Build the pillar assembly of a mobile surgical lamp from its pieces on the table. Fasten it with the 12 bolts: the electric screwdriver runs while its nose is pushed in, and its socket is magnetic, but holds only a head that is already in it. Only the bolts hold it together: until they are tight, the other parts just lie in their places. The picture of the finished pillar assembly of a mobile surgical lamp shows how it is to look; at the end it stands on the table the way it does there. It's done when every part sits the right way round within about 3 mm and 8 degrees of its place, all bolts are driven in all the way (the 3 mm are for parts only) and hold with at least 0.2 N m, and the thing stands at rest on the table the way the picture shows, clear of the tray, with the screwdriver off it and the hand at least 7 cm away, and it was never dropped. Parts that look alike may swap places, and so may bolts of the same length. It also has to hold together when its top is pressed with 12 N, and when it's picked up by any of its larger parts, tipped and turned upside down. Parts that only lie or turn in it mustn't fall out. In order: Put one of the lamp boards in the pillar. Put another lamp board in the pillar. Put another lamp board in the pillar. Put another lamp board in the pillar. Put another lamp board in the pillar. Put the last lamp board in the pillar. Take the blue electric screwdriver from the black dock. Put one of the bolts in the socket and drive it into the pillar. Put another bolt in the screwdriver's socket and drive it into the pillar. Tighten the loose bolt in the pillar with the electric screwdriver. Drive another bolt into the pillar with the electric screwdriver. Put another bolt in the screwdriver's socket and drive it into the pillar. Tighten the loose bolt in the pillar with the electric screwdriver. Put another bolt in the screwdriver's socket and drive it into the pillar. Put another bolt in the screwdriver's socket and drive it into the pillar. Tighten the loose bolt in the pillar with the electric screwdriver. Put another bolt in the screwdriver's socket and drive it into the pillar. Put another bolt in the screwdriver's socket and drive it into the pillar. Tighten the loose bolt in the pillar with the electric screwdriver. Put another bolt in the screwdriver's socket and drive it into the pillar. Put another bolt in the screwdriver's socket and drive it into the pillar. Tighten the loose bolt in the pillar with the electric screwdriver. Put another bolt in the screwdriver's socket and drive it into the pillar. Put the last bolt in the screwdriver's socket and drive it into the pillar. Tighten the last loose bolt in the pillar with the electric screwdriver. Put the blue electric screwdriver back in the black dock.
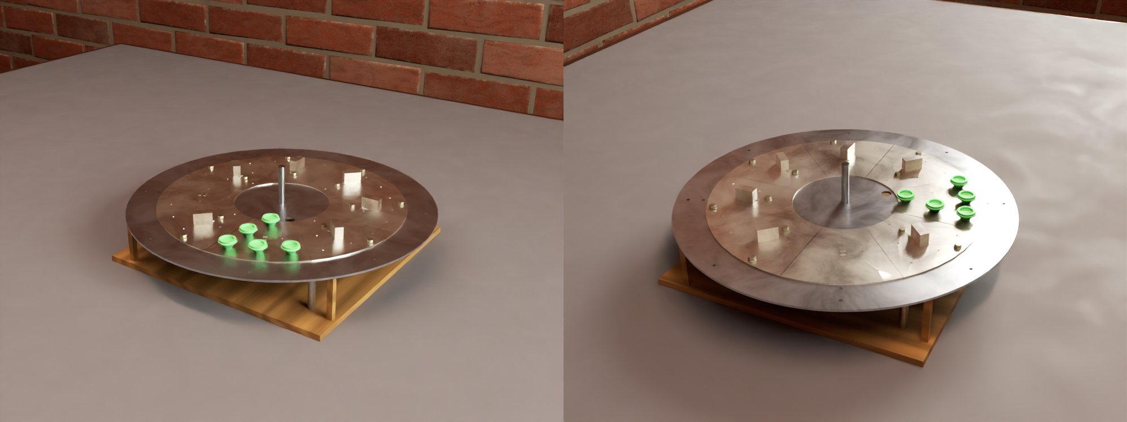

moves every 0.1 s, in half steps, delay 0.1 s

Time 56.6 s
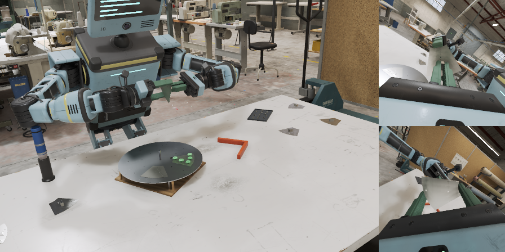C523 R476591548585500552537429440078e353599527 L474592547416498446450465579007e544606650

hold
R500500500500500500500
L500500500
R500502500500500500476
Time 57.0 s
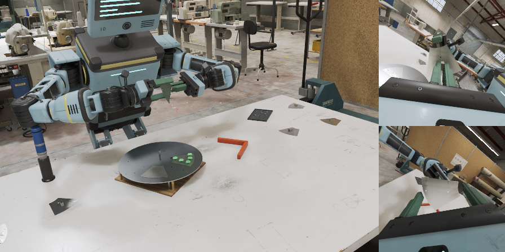C523 R476591548585499552537429440096e353599527 L475592548416498446450465579007e544606650

R495500497
R486500491
R469500478500500502511
R447500463500500502510
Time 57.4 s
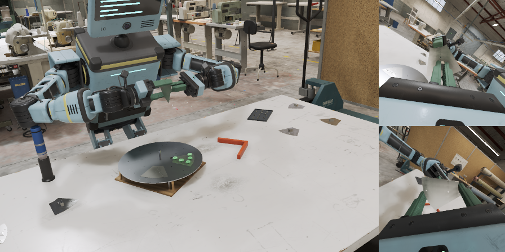C523 R475591548585500553537429440079e352599528 L474592547416498446450465579007e544606649

R424500459497502515500 L507506503505500495500
R412504480496500536490 L494520499511500485500
R401504495495502552500 L487536495522500471500
R396506500495506561491 L484554493531500456500
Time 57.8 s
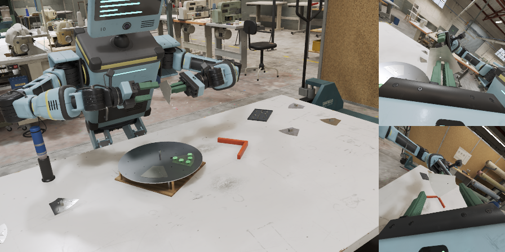C523 R460591541585512552546434440079e339592529 L474594547416504446448465578007e545603649

R392508503491510563500 L486564491537498447500e493380467
R390510504490512566491e437432538 L488568492541498444500
R390510502489516564500 L489564496541498444500
R389506498489518564490 L489560496539496444500
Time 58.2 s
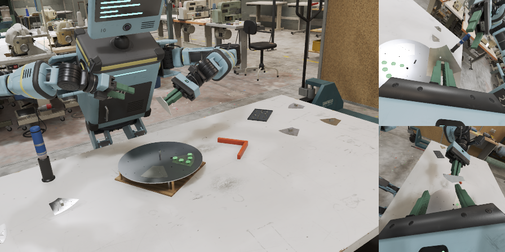C523 R437593542573551545567458439061e323575537 L471607546426547453435466568007e543580642

R389510498487520562500e468482523 L491562498539496444500
R389510498483522561492e475498516 L493558495537496445500
R387510498483524561500e482506510 L493558495537496445500
R389506496482524557493 L494560499539496444500
